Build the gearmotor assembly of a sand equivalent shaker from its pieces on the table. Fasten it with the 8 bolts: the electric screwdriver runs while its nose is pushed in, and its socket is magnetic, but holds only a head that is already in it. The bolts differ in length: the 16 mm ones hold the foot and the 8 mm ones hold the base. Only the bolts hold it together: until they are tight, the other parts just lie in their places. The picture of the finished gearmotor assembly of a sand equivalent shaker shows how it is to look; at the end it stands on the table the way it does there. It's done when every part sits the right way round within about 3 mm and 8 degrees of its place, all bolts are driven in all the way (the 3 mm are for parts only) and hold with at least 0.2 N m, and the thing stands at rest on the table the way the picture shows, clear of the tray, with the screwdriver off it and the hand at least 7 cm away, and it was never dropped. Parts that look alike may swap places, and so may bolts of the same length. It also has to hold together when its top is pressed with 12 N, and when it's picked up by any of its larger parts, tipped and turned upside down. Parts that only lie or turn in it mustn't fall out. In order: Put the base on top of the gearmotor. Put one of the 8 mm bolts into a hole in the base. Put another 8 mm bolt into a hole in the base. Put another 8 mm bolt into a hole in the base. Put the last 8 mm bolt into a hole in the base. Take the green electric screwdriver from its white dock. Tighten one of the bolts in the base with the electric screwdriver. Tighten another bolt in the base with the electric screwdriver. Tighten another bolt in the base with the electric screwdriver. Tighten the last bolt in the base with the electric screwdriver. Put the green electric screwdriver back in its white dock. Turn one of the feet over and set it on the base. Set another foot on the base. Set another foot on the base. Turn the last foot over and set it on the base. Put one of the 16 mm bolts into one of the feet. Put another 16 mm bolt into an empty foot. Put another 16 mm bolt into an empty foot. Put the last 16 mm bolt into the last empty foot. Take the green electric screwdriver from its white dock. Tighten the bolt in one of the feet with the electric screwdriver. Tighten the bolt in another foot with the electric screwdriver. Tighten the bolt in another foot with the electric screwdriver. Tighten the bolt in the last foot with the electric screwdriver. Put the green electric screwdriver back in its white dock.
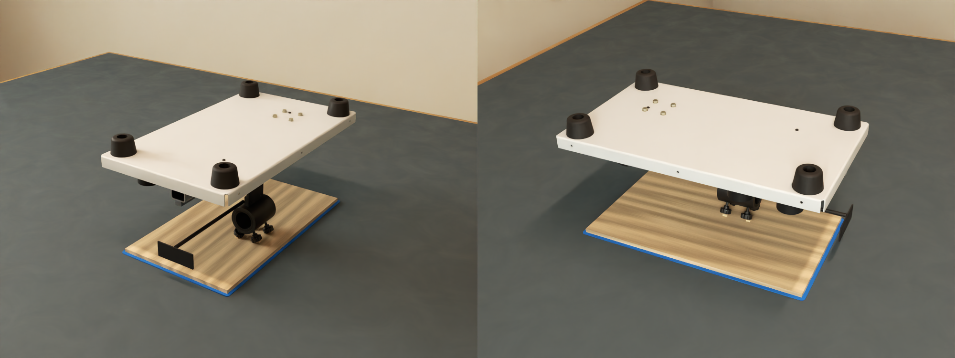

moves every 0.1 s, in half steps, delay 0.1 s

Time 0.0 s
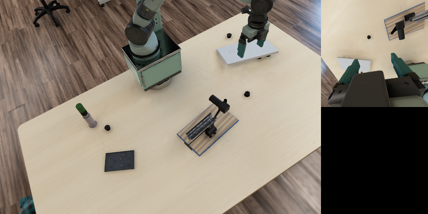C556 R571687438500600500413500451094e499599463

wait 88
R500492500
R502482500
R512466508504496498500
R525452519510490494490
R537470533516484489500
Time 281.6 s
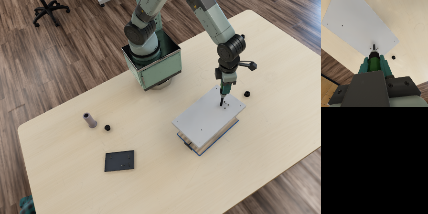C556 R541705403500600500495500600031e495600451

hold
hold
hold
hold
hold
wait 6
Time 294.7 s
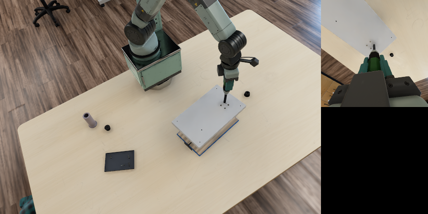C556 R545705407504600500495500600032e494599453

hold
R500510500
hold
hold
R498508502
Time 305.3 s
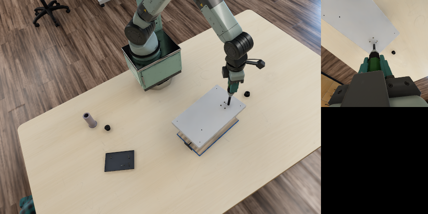C556 R548703402503600501496499600032e500602454

hold
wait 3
R502502498
hold
R502502498
hold
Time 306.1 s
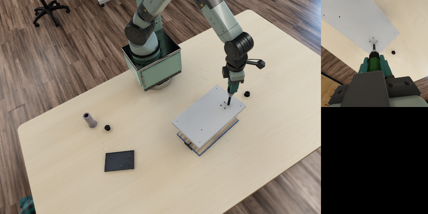C556 R549703402503600501496499600032e500602454

R504502498
hold
hold
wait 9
R504502496
hold
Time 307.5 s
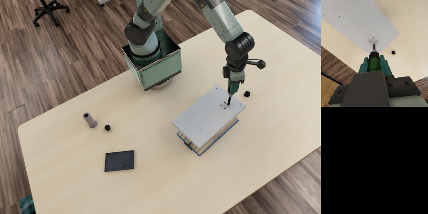C556 R549703402503600501496499600032e501603454

hold
hold
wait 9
R502504496
R502506496
R500506496
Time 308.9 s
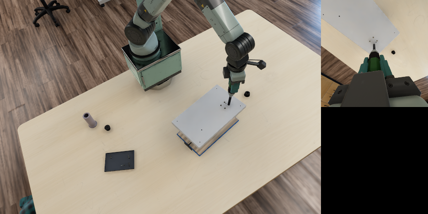C556 R549703402503600502496498600031e501603453

R500506496
R500506496
hold
R500508496
hold
hold
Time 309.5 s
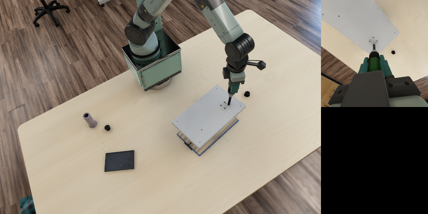C556 R549704402503600502496498600031e501603453

hold
hold
R500508496
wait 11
R500508496
hold
hold
hold
hold
hold
hold
R500506496
hold
hold
R502508496
hold
hold
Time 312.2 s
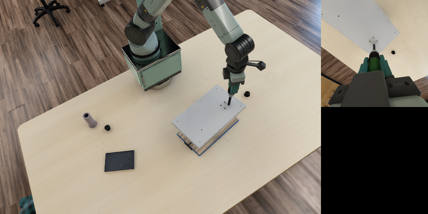C556 R549704402503600503496498600031e501603453

hold
R500506496
hold
hold
R500508496
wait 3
Re511502514
hold
hold
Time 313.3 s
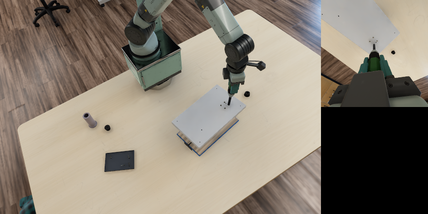C556 R549704402503600503496498600031e502603453

R500506496
R500500494
R500494494
R500486494
R498480494
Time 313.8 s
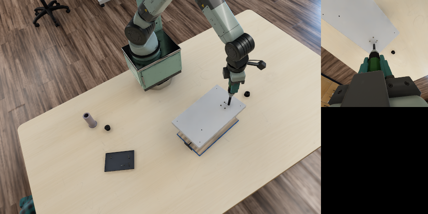C556 R549703401503600502496498600031e502603454

R500472500
R500470504
R500476504
R502482502
R502490500
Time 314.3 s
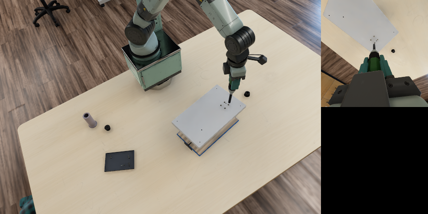C556 R549697402504600500496500600031e499601456

hold
hold
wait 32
R500502500
R500510500
R500518502
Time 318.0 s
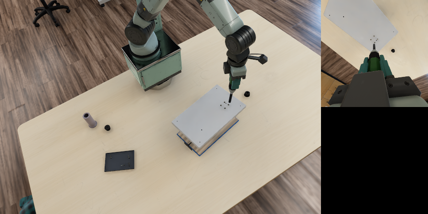C556 R549697402504600500496500600031e499601456

R500522504
R498518504
R498512504
R500504500
R500500500
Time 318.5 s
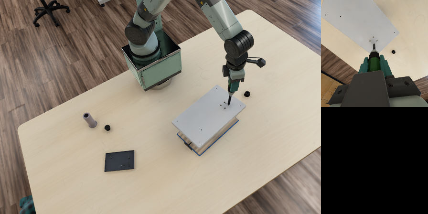C556 R549702402504600500496500600031e501602456

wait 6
R500500500
R500506500
R500510500
R500510500
R500510498
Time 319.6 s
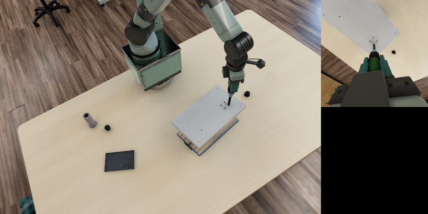C556 R549703402504600501496500600031e501602455

R500510500
hold
hold
hold
R500508500
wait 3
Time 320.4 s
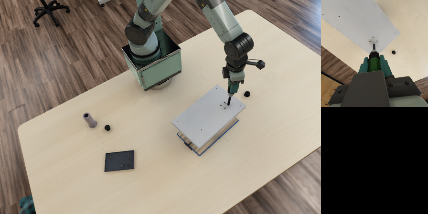C556 R549704402504600501496499600031e502603455

R500508500
hold
hold
hold
hold
hold
R500508500
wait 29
Re508504506
hold
R500508500
hold
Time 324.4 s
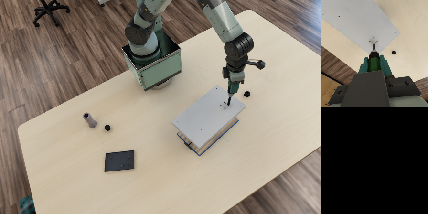C556 R549704402503600501496499600031e503603456

R498502500
R498496500
R498488500
R498480500
R500474502
R500474502
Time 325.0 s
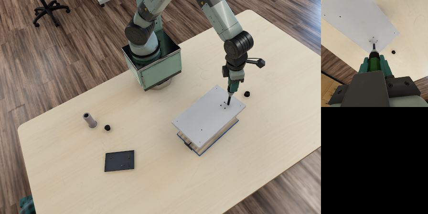C556 R549702402504600500496500600031e501602457

R500476500
R500480498
R500488496
R500496498
hold
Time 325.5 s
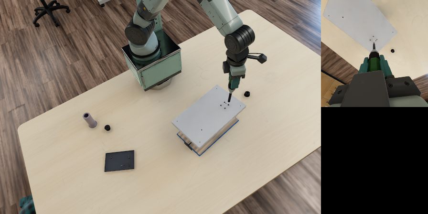C556 R549696402504600500496500600031e499601458

hold
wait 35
R500500500
R502506500
R502514500
R502522500
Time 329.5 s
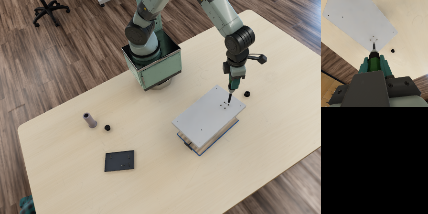C556 R549698402504600500496500600031e500601458

R502524500
R500518500
R500510500
R502506500
R502504500
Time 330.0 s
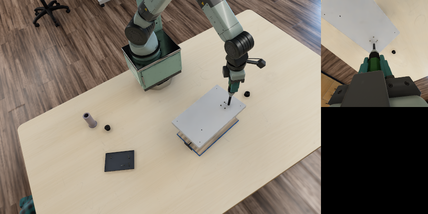C556 R549703402504600500496500600031e502603456

R502502500
R502502500
hold
R502502500
hold
hold
R502500500
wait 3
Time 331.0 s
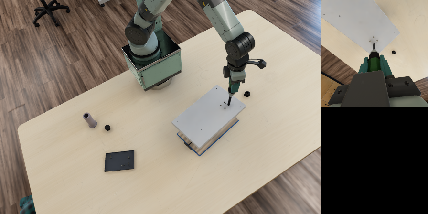C556 R549703402503600500496500600031e503603456

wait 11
R502500498
hold
hold
R502500500
hold
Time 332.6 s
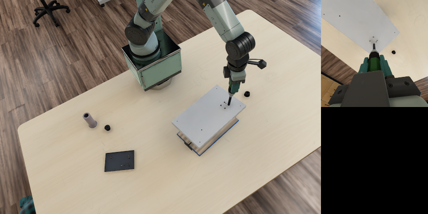C556 R549703402503600501496499600031e503603456

hold
hold
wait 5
R502500498
hold
hold
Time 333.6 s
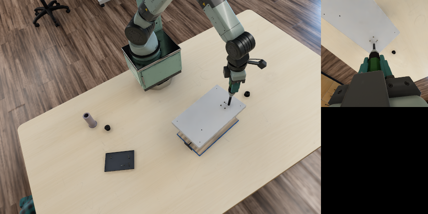C556 R550703402503600501496499600031e503603456

hold
hold
hold
hold
hold
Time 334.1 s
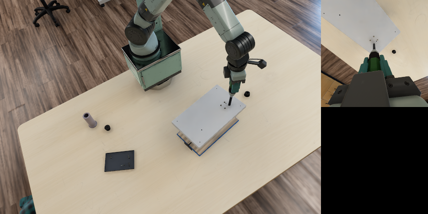C556 R550703402504600500496500600031e503603456

hold
hold
hold
hold
R500504500
R498506500
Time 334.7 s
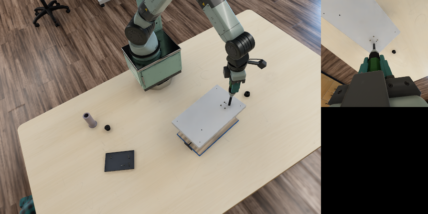C556 R550703402504600500496500600031e503603456

R498506500
R496506500
hold
R496506500
R498508500
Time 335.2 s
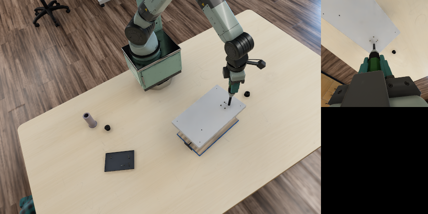C556 R549703402504600500496500600031e502603456

hold
R500504500
R500506500
hold
R500506500
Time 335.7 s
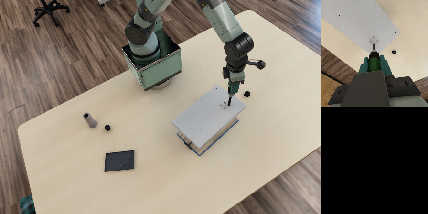C556 R549704402504600500496500600031e503603456

hold
R500508500
hold
hold
hold
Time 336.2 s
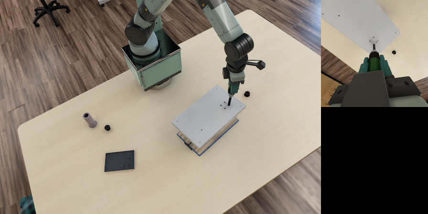C556 R549704402504600500496500600031e503603456

hold
R498508500
hold
R500506500
R500506500
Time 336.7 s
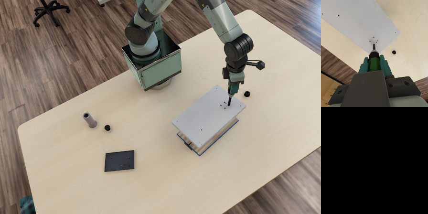C556 R549705402504600500496500600031e503603456

hold
R500508500
hold
hold
hold
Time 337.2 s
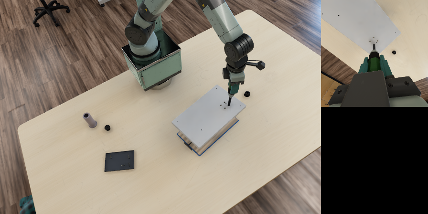C556 R549705402504600500496500600031e503604456

hold
R498508500
hold
hold
hold
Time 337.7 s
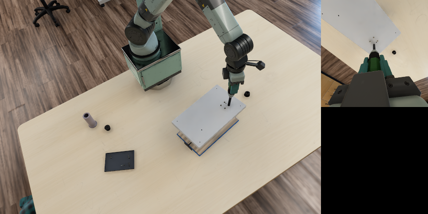C556 R549705402504600500496500600031e503603456

R500508500
hold
hold
hold
hold
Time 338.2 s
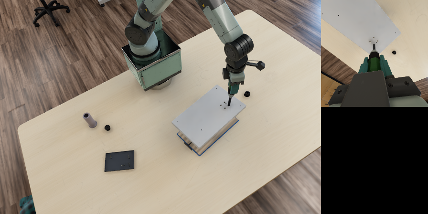C556 R549705402504600500496500600031e503604456

hold
R500508500
hold
R500508500
hold
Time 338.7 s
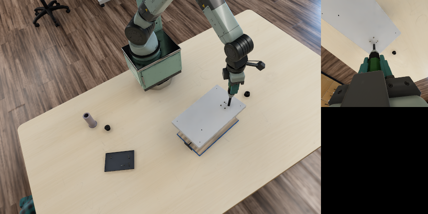C556 R549705402504600500496500600032e503604456

hold
hold
hold
hold
hold
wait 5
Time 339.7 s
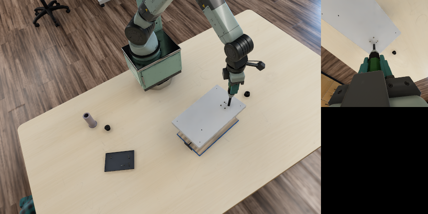C556 R549705402504600500496500600032e503604456

hold
hold
hold
hold
hold
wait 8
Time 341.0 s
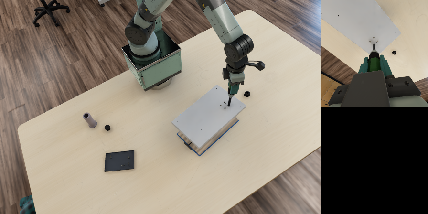C556 R549705402504600500496500600032e503604456

hold
hold
hold
hold
hold
hold
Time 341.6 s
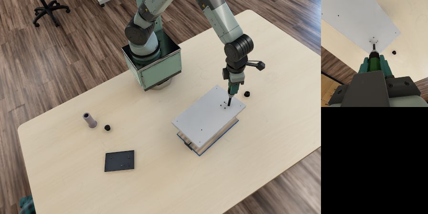C556 R549705402504600500496500600032e503604456

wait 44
R500506500
R500498500
R500490498
R496478496
R488466490500500498500
R477470483
